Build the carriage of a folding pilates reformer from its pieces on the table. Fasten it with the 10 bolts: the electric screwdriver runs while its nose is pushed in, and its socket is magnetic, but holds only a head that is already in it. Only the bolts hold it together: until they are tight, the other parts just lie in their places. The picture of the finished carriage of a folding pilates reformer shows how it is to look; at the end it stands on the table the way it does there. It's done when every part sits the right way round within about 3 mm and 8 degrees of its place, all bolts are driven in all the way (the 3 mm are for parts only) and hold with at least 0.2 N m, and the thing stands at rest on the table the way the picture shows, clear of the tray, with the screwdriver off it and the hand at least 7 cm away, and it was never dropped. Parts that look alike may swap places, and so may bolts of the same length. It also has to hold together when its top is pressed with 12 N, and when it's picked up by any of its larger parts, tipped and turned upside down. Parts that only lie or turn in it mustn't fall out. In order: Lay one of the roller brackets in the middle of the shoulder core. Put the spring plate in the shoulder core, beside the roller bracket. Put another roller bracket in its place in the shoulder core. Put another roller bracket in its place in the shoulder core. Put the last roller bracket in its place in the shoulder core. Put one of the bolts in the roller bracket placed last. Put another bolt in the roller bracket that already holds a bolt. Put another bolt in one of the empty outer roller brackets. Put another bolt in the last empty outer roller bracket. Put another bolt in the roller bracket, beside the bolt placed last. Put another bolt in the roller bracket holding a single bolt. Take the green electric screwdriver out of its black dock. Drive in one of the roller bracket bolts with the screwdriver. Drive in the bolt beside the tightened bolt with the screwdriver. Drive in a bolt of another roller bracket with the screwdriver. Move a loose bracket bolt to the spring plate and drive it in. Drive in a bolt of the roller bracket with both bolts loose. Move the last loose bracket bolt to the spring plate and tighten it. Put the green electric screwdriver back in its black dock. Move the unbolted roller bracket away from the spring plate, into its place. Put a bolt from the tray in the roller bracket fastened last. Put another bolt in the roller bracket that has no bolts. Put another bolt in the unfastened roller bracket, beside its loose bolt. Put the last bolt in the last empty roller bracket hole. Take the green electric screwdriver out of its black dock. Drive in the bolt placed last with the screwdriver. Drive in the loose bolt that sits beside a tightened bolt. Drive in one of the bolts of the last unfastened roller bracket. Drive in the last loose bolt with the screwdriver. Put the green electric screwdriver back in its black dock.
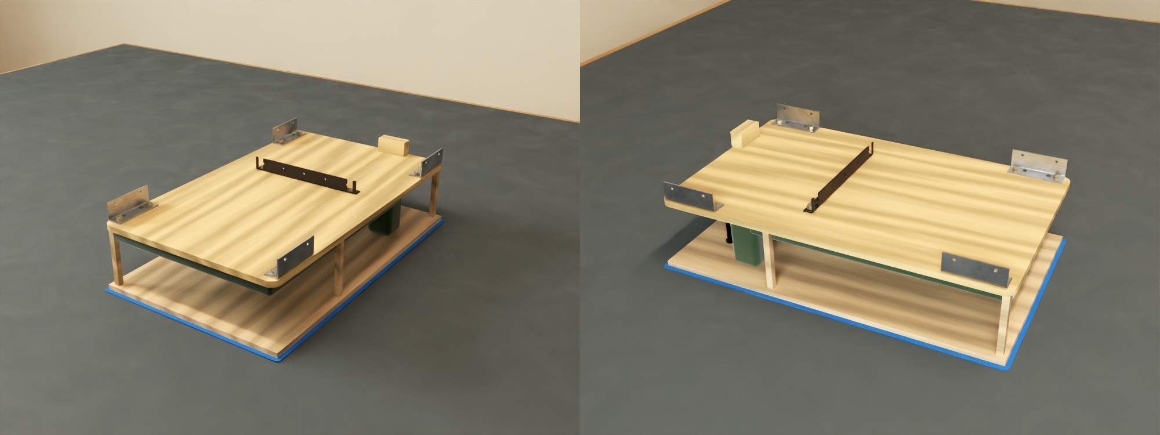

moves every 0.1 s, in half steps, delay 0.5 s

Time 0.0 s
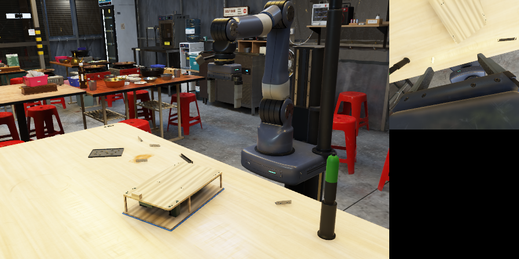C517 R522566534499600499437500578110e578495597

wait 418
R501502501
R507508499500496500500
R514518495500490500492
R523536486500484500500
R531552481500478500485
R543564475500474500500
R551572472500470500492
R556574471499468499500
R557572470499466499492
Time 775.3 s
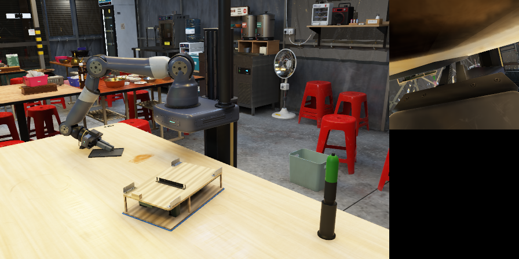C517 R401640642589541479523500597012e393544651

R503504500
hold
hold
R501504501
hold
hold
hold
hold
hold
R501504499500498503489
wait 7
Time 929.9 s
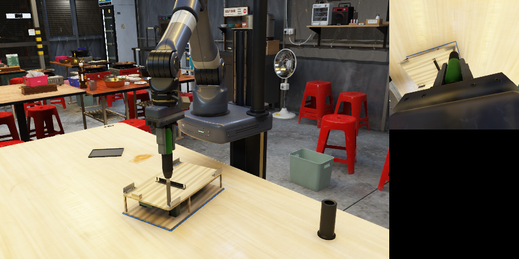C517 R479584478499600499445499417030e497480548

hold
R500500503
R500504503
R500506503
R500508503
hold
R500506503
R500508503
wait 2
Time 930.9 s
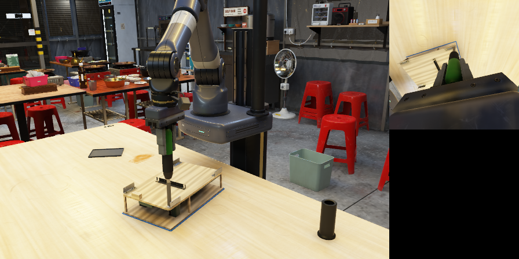C517 R479585478500600499445499417030e497480547

R500508503
hold
hold
hold
R499508504
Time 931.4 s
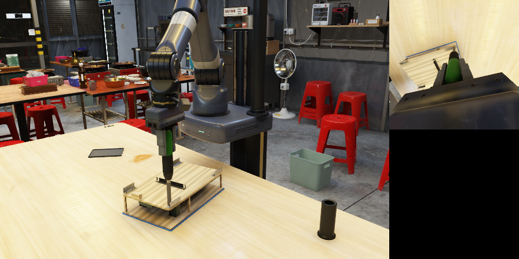C517 R479585478500600499445499417030e497481547

hold
R500508503
hold
hold
hold
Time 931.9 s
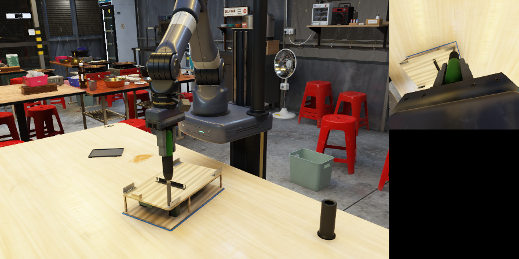C517 R479586478500600499445499417030e497481547

R500508503
hold
hold
R499508504
hold
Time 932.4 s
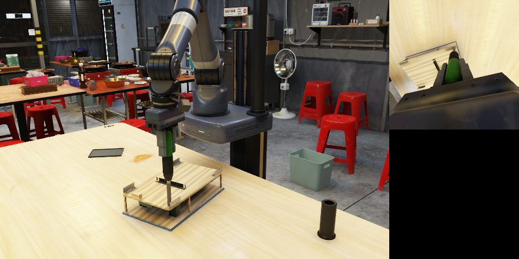C517 R479586478500600499445499417030e497481547

R500508503
R500508503
hold
hold
R500510503
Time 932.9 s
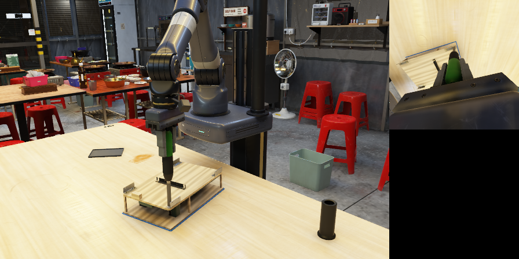C517 R479586478500600499445499417030e497481547

hold
R500508503
hold
hold
hold
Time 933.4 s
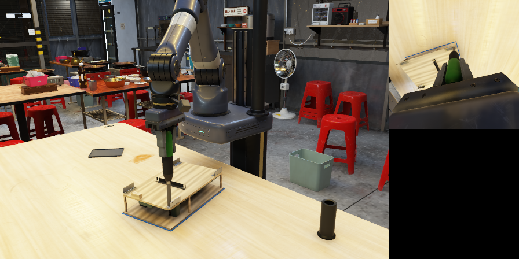C517 R479586478500600499445499417030e497481547

hold
hold
R500510503
hold
hold
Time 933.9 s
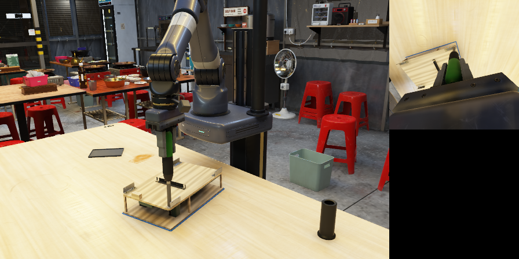C517 R479586478500600499445499417030e497481547

hold
hold
hold
hold
hold
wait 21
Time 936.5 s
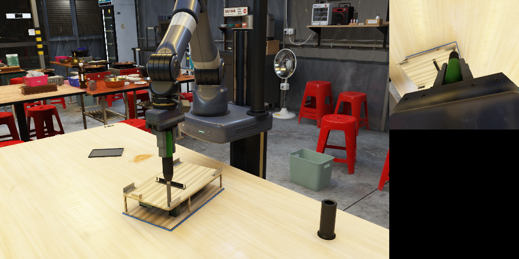C517 R479586478500600499445499417030e497481546

hold
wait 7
R499508504
hold
R500504503
R500498503
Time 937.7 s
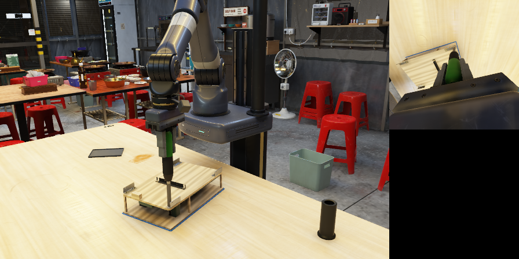C517 R479586478500600499445499417030e497481546

R499492504
R499484504
R500474503
R500464503
R503466503
R501476501
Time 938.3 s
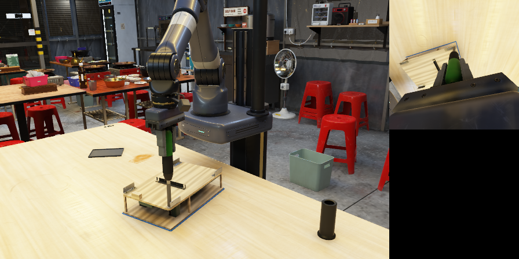C517 R479585478500600499445499417030e497481547

R500484503
hold
R500494503
hold
hold
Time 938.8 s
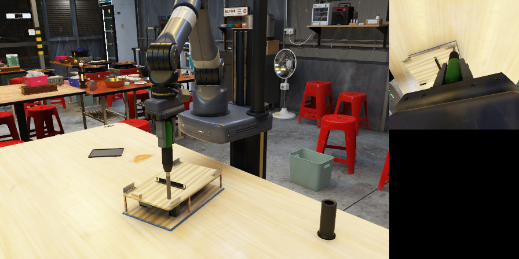C517 R479579478500600499445499417030e498479549

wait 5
R504496501
R514496500500498500500
R533494499500494500500
R552490497500492500500
R571488493500490500500
R588488490499488499500
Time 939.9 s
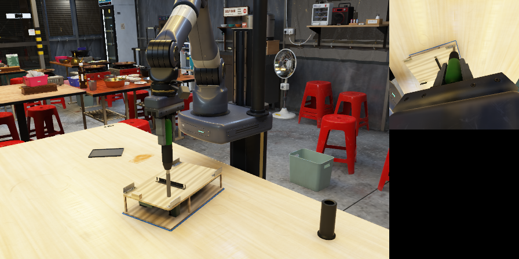C517 R479578478500600499445499417030e498478550

R598488489499488499500
R601486489500488500500
R601486489500486500500
R602488490499486499500
R602488490499486499500
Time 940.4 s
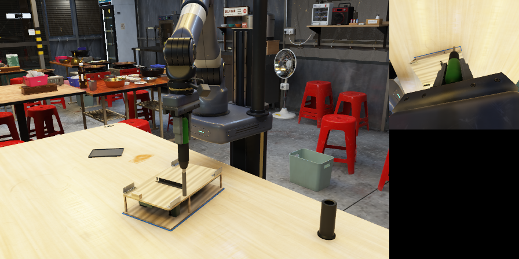C517 R492577476500600499451499413030e503477550

R601488492500488500500
R602488490500488500500
R603488486501486499500
R604488483500486497500
R599488485499488499500
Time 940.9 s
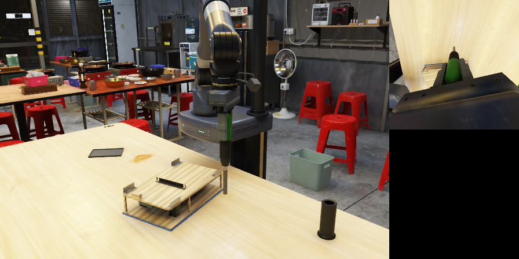C517 R521574472500600498462499408030e515477549

R598486489500488500500
R598486489500486500500
R598488489499486499500
R598488489499486499500
R589492491499488499500
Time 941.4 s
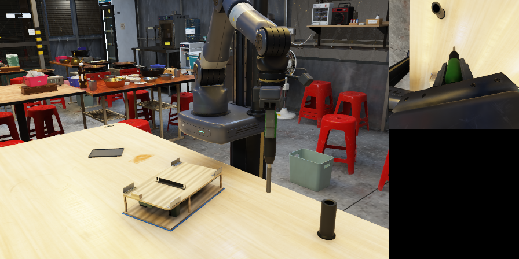C517 R552571468501600499475499403030e530483545

R574500495499490499500
R550510497500494500500
R528516498500496500500
R511518497
R503512500
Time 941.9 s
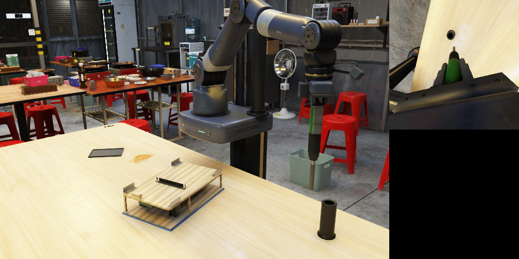C517 R577568464501600499486499401030e541491541

R500506503
hold
R497498503
hold
hold
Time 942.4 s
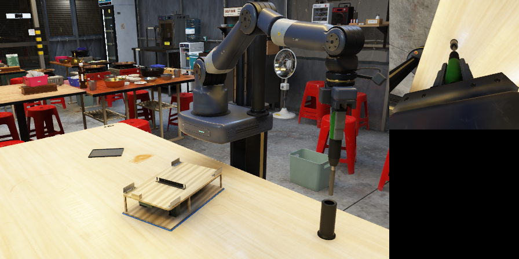C517 R587573463501600499491499400030e548499538

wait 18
R497500503
R497506503
R497514503
R497524503
R499536501
R499546501
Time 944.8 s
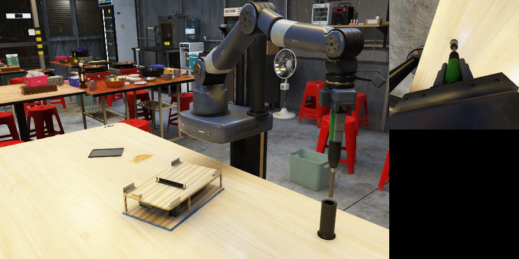C517 R587574463501600499491499400030e548499538

R499554501
R497552503
R497548503
R497536503
R497522503
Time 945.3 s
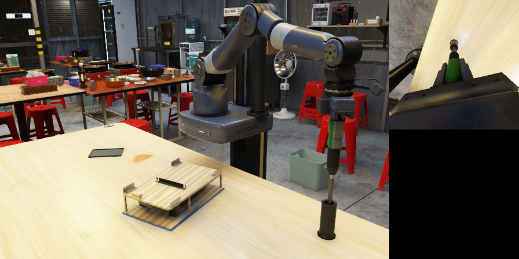C517 R586581463501600499491499400030e549502537

R499512504
hold
hold
hold
R499496501
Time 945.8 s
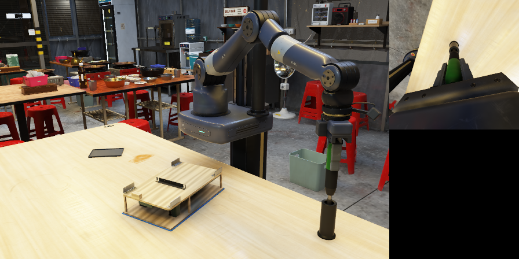C517 R586594463501600499491499400030e550506535

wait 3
R499498501
R499502501
R500504503
R500504503
R499506501
R499506501
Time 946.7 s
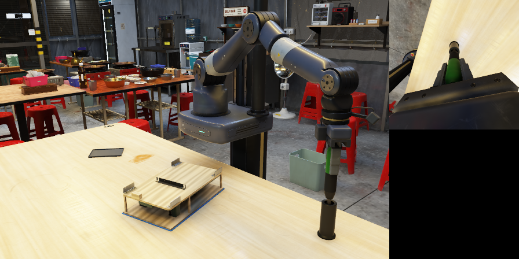C517 R586596464501600499491499400030e550506535

R499508501
R497508503
R497508503
R499508501
R500508503
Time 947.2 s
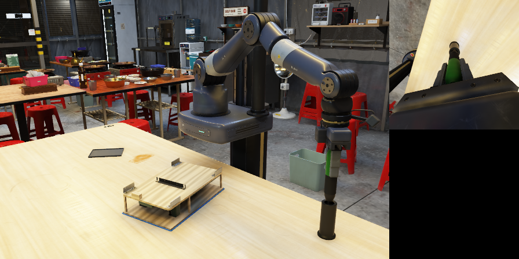C517 R586598464501600499491499400030e550507534

R499508504
R499506504
R499496501500500500500
hold
hold
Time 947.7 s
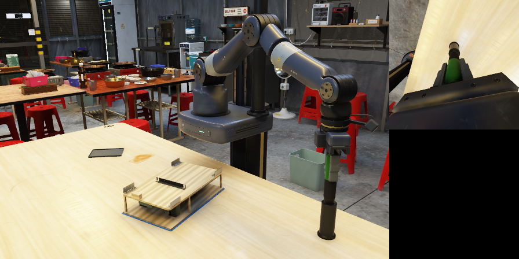C517 R586601464501600499491499400030e550508534

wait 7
R499498504501500501516
hold
hold
hold
hold
hold
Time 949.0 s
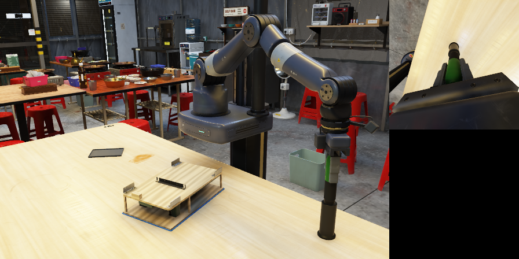C517 R586601463501600498491498400030e550508534

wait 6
R499498501500500500503
R499496501
R499494501500500500504
R497484503
R497474503499500499503
R499460504
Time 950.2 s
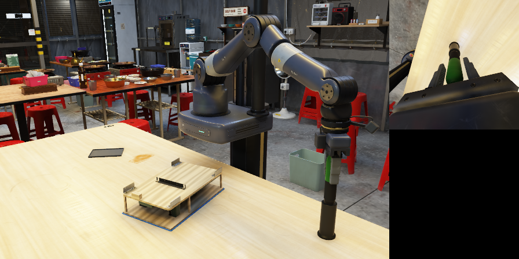C517 R586601464501600499491499400046e550509534

R500446506
R501438504
R503434503
R503438500
R501444499
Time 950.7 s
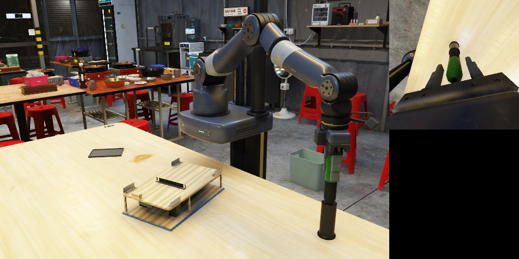C517 R586598464501600499491499400056e550507534

R499460499
R496474501
R497486503
hold
hold
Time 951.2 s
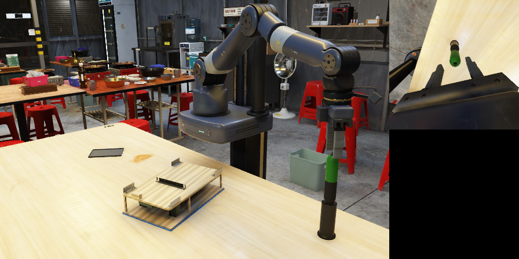C517 R586582464501600498491499400056e549500538

hold
hold
hold
hold
hold
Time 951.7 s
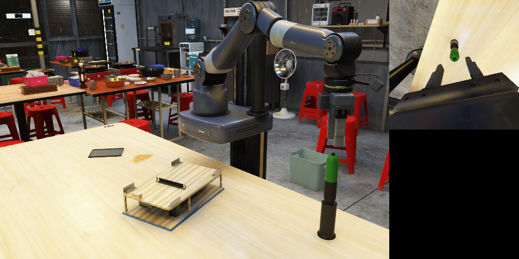C517 R586576464501600499491499400056e548499538

hold
hold
hold
hold
hold
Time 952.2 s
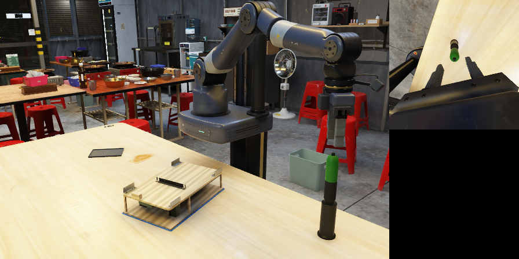C517 R586576464501600499491499400056e548499538

hold
hold
hold
hold
hold
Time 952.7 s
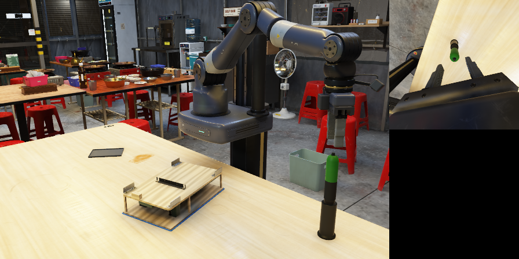C517 R586576464501600499491499400056e548499538

done
